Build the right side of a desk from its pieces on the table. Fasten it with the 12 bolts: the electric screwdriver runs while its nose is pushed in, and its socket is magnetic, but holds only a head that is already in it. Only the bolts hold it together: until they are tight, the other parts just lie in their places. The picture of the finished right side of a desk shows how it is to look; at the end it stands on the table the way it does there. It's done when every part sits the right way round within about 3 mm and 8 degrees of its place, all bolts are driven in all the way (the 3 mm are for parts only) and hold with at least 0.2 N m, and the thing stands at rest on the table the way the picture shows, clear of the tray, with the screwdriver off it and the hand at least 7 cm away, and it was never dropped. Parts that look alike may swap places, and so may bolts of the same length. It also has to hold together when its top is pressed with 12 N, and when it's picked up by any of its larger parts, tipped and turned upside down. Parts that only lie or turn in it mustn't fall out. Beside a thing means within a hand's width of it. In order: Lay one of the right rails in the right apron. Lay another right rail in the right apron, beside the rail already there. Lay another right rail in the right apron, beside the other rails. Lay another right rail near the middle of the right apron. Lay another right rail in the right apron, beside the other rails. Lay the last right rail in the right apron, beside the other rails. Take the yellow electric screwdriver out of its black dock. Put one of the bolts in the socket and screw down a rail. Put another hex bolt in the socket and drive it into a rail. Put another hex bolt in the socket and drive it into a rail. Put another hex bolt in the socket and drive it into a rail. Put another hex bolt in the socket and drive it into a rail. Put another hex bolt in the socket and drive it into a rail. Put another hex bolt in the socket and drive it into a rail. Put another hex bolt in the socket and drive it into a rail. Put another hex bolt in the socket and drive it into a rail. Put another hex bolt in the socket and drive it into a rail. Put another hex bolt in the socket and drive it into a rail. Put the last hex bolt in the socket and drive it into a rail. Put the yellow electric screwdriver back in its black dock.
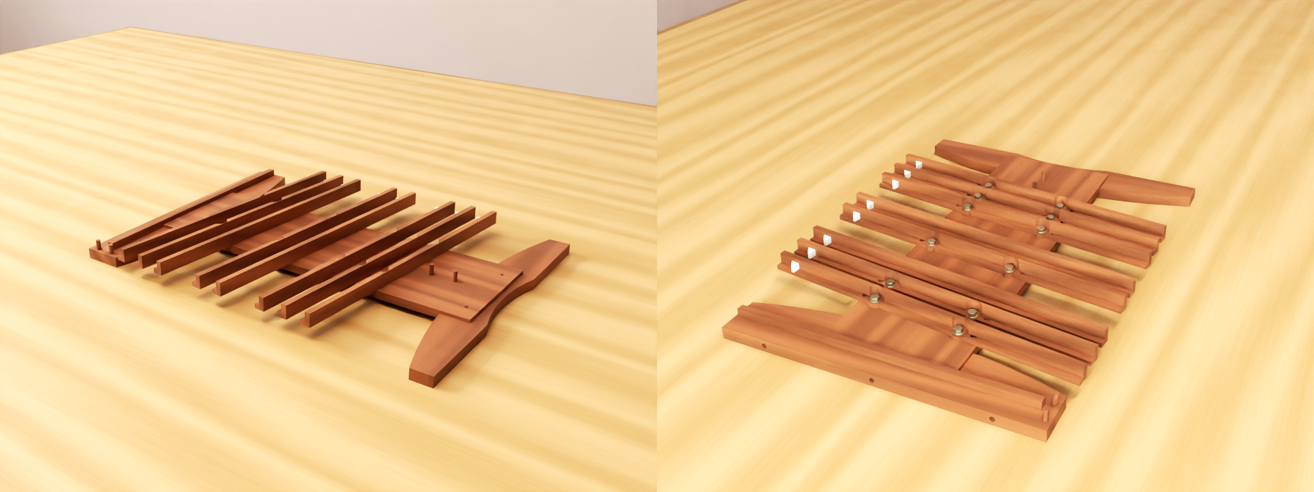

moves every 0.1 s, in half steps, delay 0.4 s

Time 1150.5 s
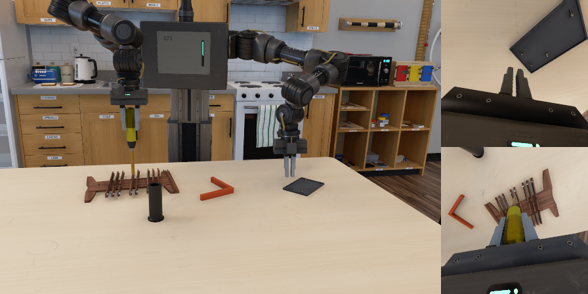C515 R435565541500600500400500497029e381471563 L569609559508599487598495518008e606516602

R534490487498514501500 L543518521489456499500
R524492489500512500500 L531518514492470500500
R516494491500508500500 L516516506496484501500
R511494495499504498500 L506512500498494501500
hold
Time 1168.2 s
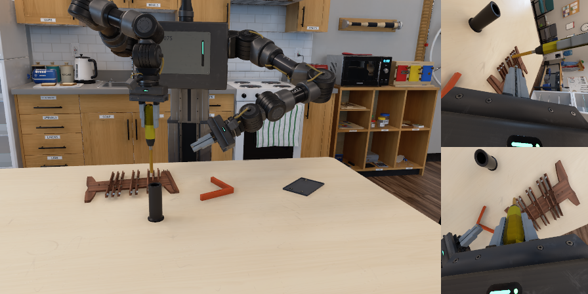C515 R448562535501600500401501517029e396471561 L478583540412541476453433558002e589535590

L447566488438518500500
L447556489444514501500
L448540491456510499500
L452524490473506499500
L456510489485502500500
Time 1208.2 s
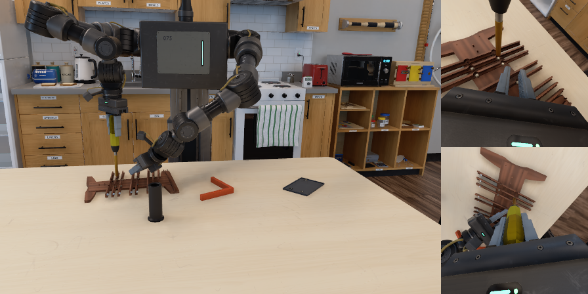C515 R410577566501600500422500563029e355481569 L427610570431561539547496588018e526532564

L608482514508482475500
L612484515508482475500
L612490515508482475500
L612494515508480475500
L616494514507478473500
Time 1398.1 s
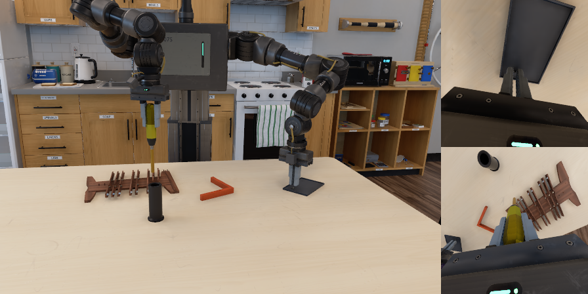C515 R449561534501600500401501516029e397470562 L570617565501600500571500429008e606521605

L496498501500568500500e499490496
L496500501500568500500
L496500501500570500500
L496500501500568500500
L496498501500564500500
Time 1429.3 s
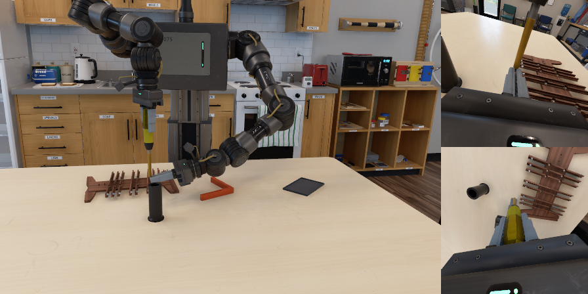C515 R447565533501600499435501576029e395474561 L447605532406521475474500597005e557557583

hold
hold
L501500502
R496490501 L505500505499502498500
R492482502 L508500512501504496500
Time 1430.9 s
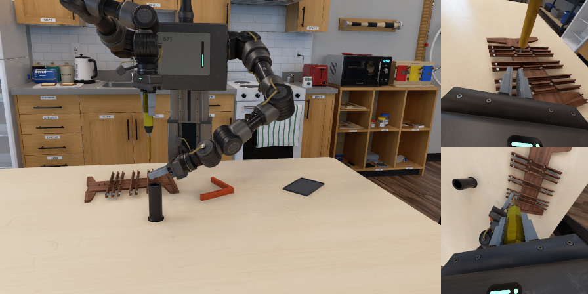C515 R444555554500600500432501573029e388463565 L442608552411543511514505599003e551543572

R501554564500496500500 L486512539501528487500
R501548549 L490518525500518492500
R502536531 L493522512499510496500
R502522516 L497518505
R502512506 L499512504
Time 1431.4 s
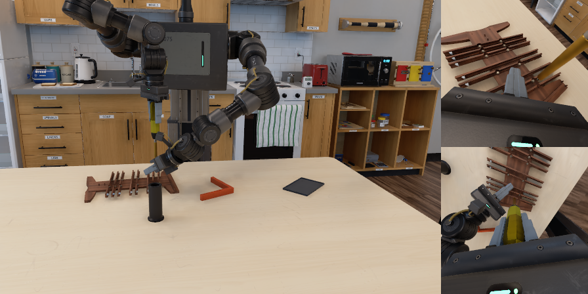C515 R445569574500600500430500571029e392471562 L436611565426556538546501589000e535534565

R501504502
hold
L500500500
hold
hold
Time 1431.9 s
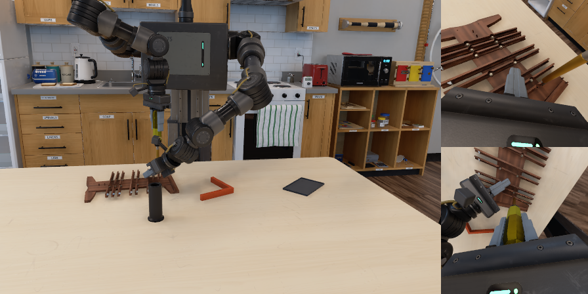C515 R445575579500600500429499571029e395477560 L435614567429557541550500587000e531536565

hold
hold
hold
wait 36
R502500499
R503504497
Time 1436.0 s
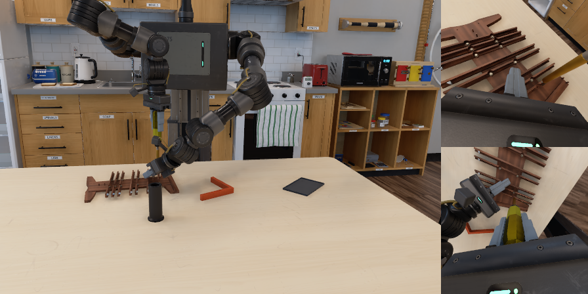C515 R445575579500600500429500571029e395477560 L435615567429557541550500587000e531536565

R505506495
R507506494
R505506496
R504508499
R502508499
R500506500
R498504501
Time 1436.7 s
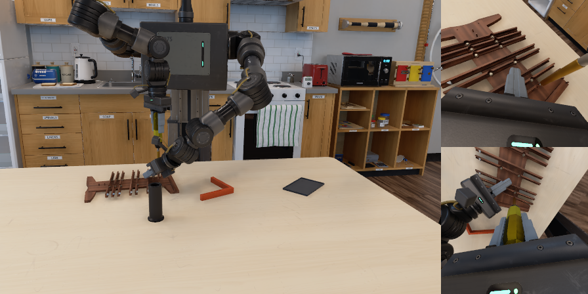C515 R446576577500600501429499571029e396478560 L435615567429558541550500587000e531536565

R499504502
hold
R500500500
R501498498
R500498500
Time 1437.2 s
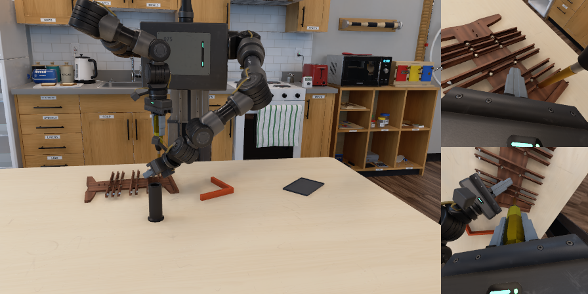C515 R446578577500600500429500571029e396480559 L435615567429557541550500587000e531536565

R501498502
R499500502
R498500501
hold
R502500499
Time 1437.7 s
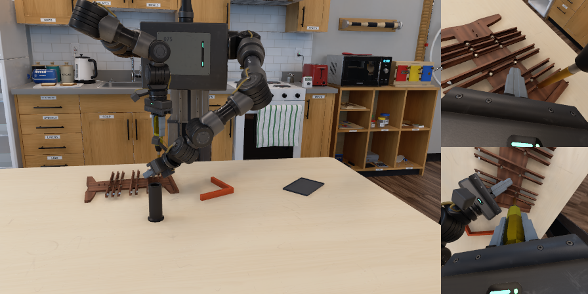C515 R446579577500600500430500571029e396480559 L435615567429557541550500587000e531536565

R502502499
hold
R501502502
R501502502
R501502502
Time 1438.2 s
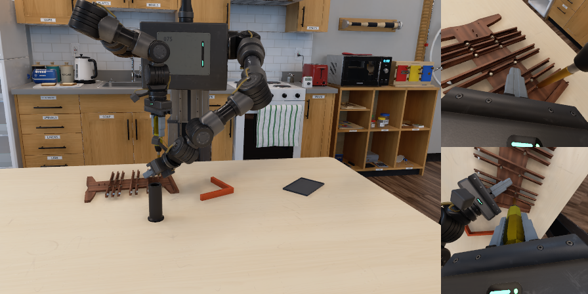C515 R446579577500600501430499571029e396481559 L435615567429558541550500587000e531536565

R501502502
R501502502
R501504502
R500506500
R500498500500500500500
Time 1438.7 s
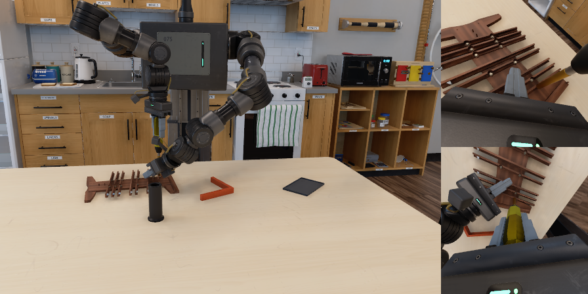C515 R446580577500600500430499571029e397482559 L435615567429558541550500587000e531536565

hold
hold
hold
hold
hold
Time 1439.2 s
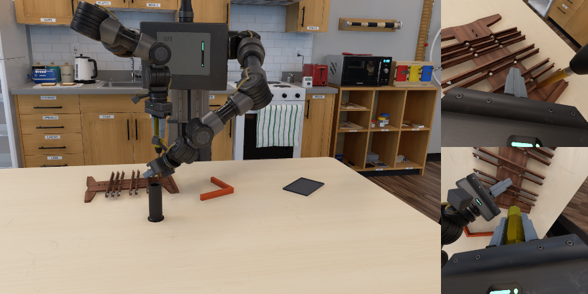C515 R446580578499600500429499571028e397482559 L435615567429558541550500587000e531536565

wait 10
R502502499501500498500 L500502500
R501506498 L501504502
R502508499 L501506502
R502510499 L500506500
L501506498
R500508500 L501508498
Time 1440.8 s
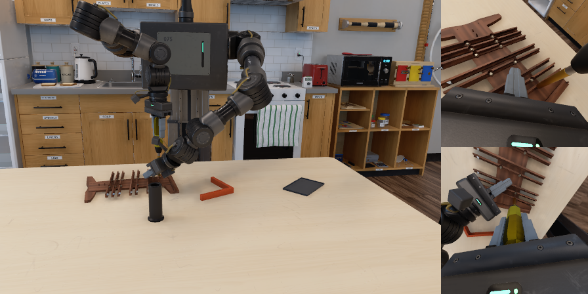C515 R446581577499600501430499571029e396482559 L435615567429558541550500587000e531536565

L502510499
L500512500
hold
R502506499
hold
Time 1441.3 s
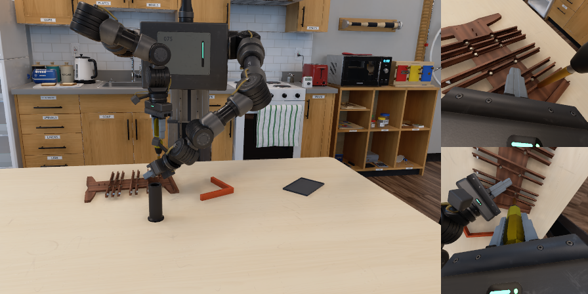C515 R446581577500600500429499571029e396483559 L435615567429557541550501587000e531536566

hold
R500506500
hold
hold
R502506499
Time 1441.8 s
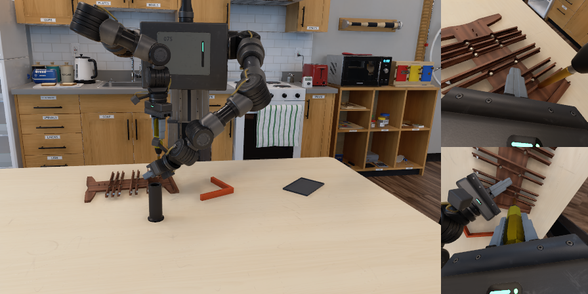C515 R446581577499600500429499571029e396483559 L435616566428557541550501587000e530537566

hold
hold
R502506499
R502508499
hold
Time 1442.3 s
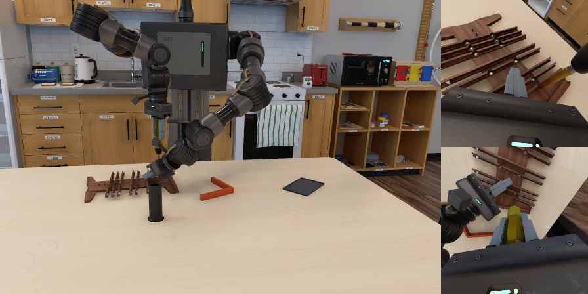C515 R446581577500600500429499571029e396483559 L435616566428557541550501587000e530537566

R502508499
hold
hold
hold
R502508501
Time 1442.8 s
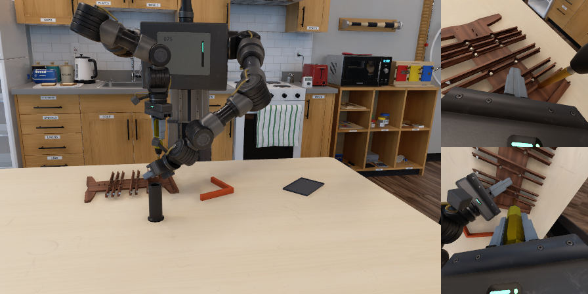C515 R446582577499600500429499571029e396483559 L435616566428557541550501587000e530537566

hold
hold
R502508499
hold
hold
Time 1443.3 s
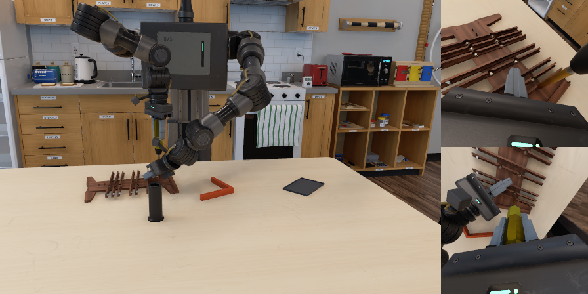C515 R446582578499600500429499571029e397483559 L435616566428557541550501587000e530537566

hold
hold
R500508500
hold
hold
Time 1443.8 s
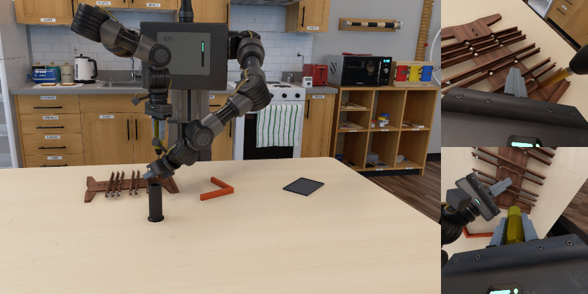C515 R446582578499600500429499571029e397484559 L435616566428557541550501587000e530537566

hold
R502508499
hold
hold
hold
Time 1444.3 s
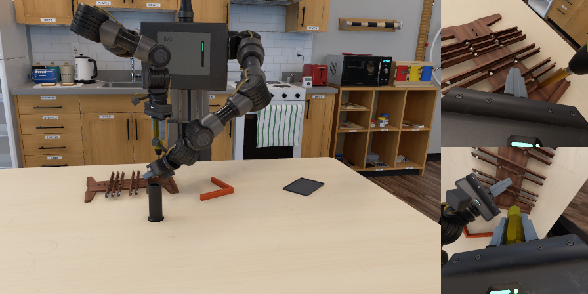C515 R446582578500600500429500571029e396484559 L435616566428557541550501587000e530537566

hold
hold
hold
hold
hold
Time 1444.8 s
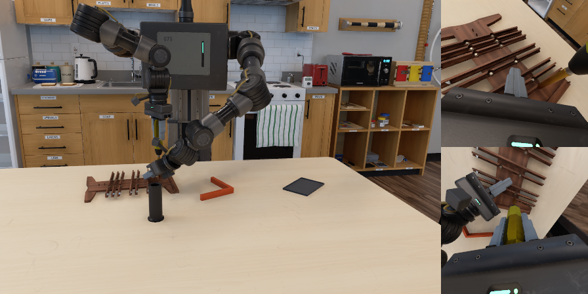C515 R446582578500600500429500571029e396484559 L435616566428557541550501587000e530537566

hold
hold
hold
hold
hold
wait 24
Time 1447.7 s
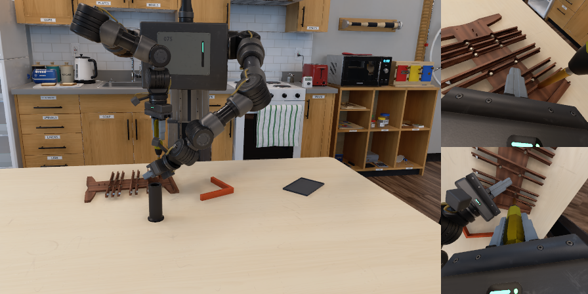C515 R446582578500600500429499571029e396484559 L435616566428557541550501587000e530537566

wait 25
R502506499
R501502498
R501496498
R501488498
R501482498
R501474498
R500474500
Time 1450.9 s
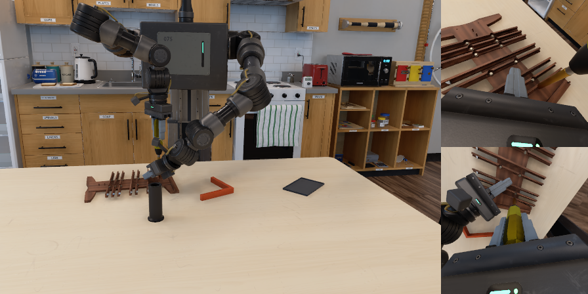C515 R446582577500600501429499571029e396483559 L435616566428557541550501587000e530537566

R500480500 L504502499
R499484498 L508492498499500496540
R500478494 L516480489496500495540
R500470492 L528470480494500491540
R496460486 L547470467492500486540
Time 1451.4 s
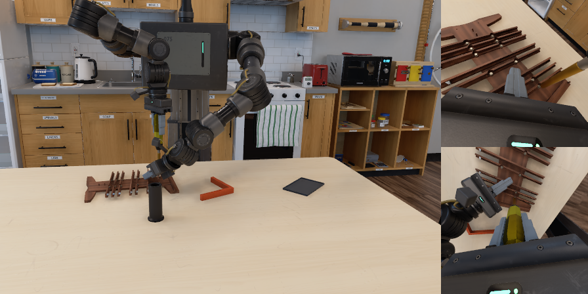C515 R446576577500600501429500571029e395479560 L435615566429557541550500587000e530537566

R494454477 L565474457491500482540
R491450467 L582478451488500478527
R491450459 L590482451485500475500
R493448452e481460515 L600484456484500473500
R495450450 L605484465486500473500
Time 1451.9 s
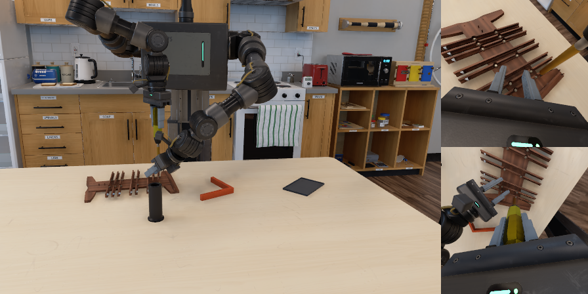C515 R446567573500600501429500571029e392473561 L447609559435567537549500587055e536526562

R494454448 L605484474486502473500
R492458446 L604486478484502473500
R490462439 L606488488484500471500
R491468436 L612490499484500471500
R493474436 L611486511484500473500e556458516
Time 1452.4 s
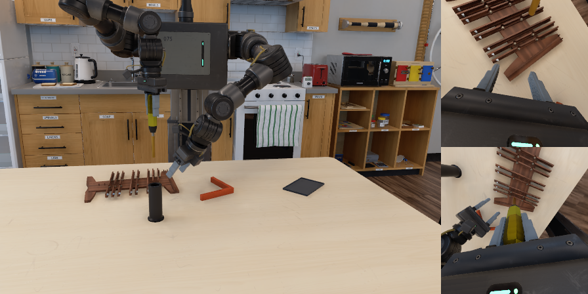C515 R444556562500600501429500571029e386464565 L470605550451583528550500587060e547509560

R491480436e509488504 L609482520486500473500
R490486434 L603484530486500473500
R488492435 L599486535487500475500e556480524
R490494434e520502497 L595480536487500476500e559482527
R494506439 L595486543487500476500e558496532
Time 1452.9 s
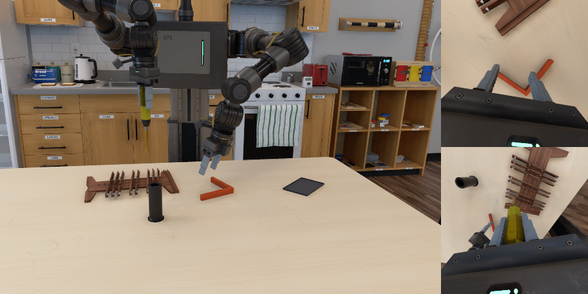C515 R442548545501600501429500571028e386460566 L498601550473595515550501587060e561497564

R497510449 L588490540488500478500e554502531
R495504458 L573484534491502482500
R495506472 L551490528494502487500
R494508485 L529494521497500490500
L511494509
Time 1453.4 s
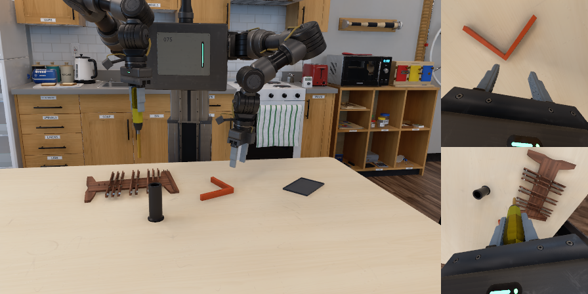C515 R440548529501600501429500571029e391462566 L523597559493600503550501587060e576493572

hold
L501500502500500500500
hold
hold
hold
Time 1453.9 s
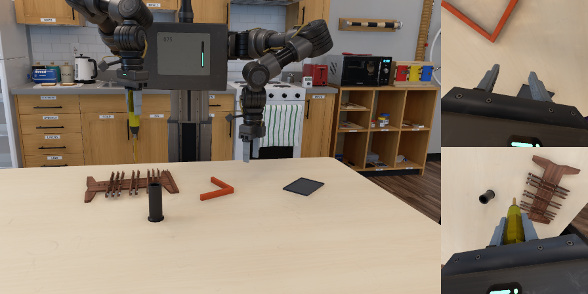C515 R438550525501600500429500571029e393463565 L530595564500600500550500587060e580491574

L500500500
hold
R502498501 L502500501 B502500503
R512498499500498500500 L508500506500498500500 B509500515
R532498495500494500500 L523500517500494500500 B517500529
R551500490500490500500 L537502521500490500500 B521501537
R547502491501492502500 L533504516501492502500 B516501530
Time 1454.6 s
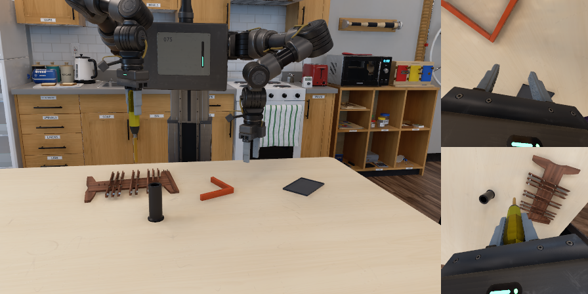C515 R439550525500600500429500571029e393463564 L531595564500600500550500587060e580492574

R510498499 L507502502501500502500
R463494508498506499500 L474496488500506500500
R435492513497510497500 L456490483499510498500
R443496505499508498500 L462494481
R477500498502504499500 L484500486499504498500
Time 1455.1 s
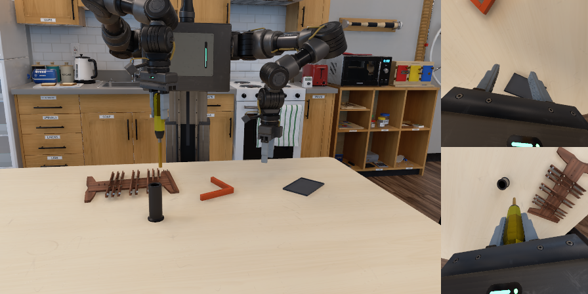C515 R461550515499600501420499560029e411464551 L546597565499600500538500592060e594492582

hold
hold
L504498505
R495496504
R494498500 L494498500500500500500
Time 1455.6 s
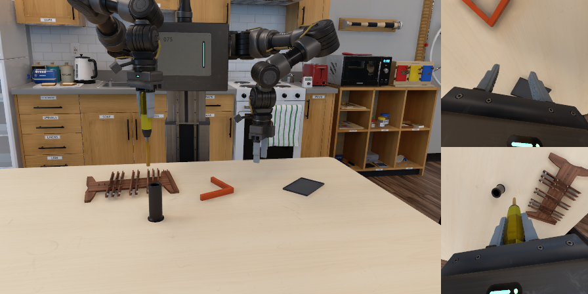C515 R452550516501600501423500564029e402464551 L540596562500600500543500590060e588492577

L499500498
hold
hold
R499496504
hold
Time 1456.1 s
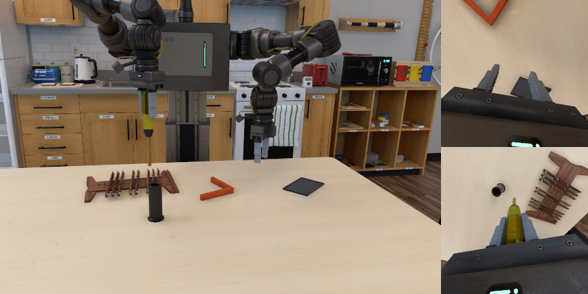C515 R451550516501600500423500564029e402464551 L539595562500600500543500590060e588492577

hold
hold
hold
L501500502
hold
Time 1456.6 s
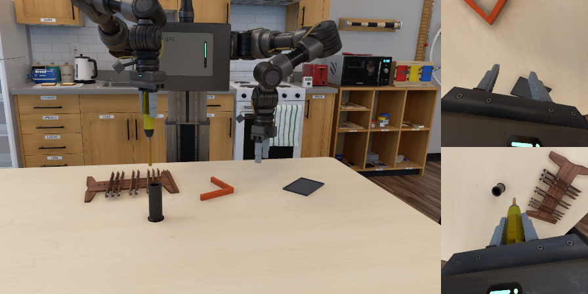C515 R451550516501600500423500564029e402464551 L540595563500600500543500590060e588492577

R498498501
hold
hold
hold
hold
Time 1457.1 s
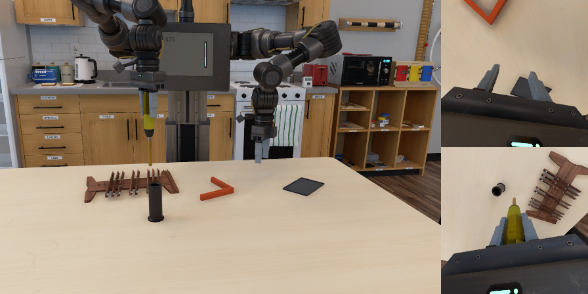C515 R451550516501600500423500564029e402464551 L540595563500600500543500590060e588492577

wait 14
R503496495
R505494488
R512492474
R518490460
R521490449
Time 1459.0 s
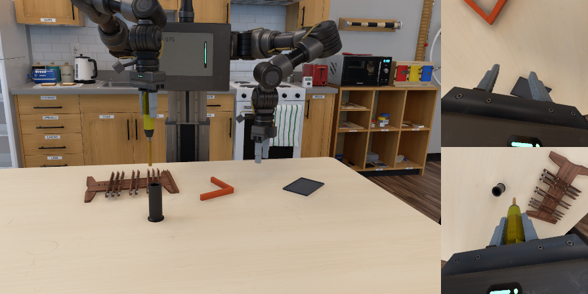C515 R452550516501600500423500564029e403464551 L540595563500600500543500590060e588492577

R524494442
R519498449498500501500
R515500465
R509502481
R504504493
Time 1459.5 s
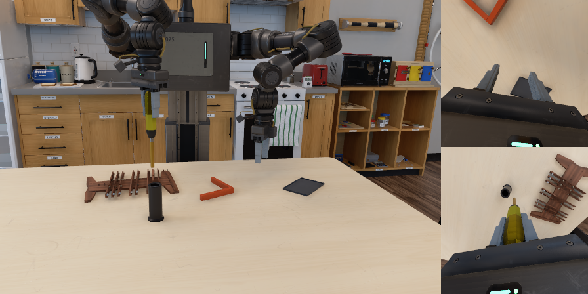C515 R457548504501600501423500564029e415466552 L540595563500600500543500590060e588492577

R499504498
hold
hold
hold
hold
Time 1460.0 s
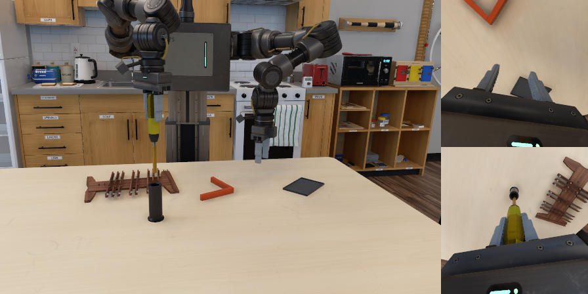C515 R458549500500600500423500564029e423470552 L540595563500600500543500590060e588492577

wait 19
R500500500
R500506500
R500518500
R501528498
R501542498
R499554498
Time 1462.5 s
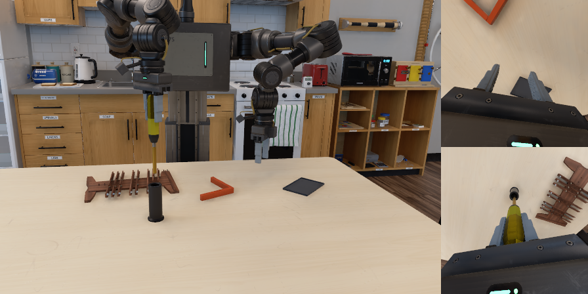C515 R458550500500600500423500564029e423470552 L540595563500600500543500590060e588492577

R500566500
R500574500
R499574498
R497570497
R498560501
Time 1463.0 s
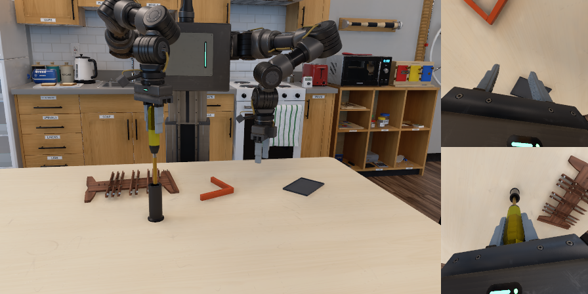C515 R459562499500600500423500564029e422478550 L540595563500600500543500590060e588492577

R499548502
R499532502
R499522502
R501512502
R501506502
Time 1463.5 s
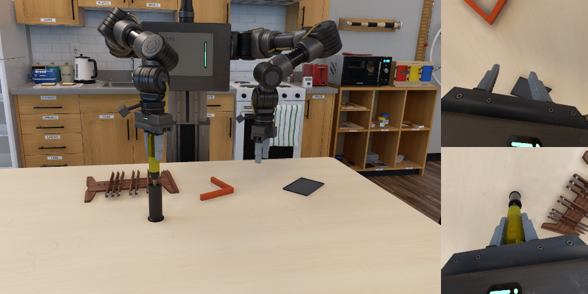C515 R458579499500600500423500564029e423490548 L540595563500600500543500590060e588492577

R500502500
R500502500
hold
hold
hold
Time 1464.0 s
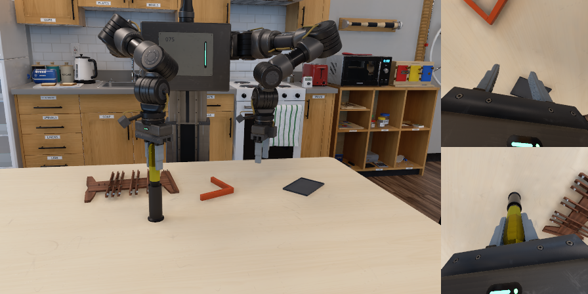C515 R458583499500600500423500564029e423493548 L540595563500600500543500590060e588492577

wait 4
R500504500500500500533
hold
hold
hold
R500498500
hold
hold
R500494500
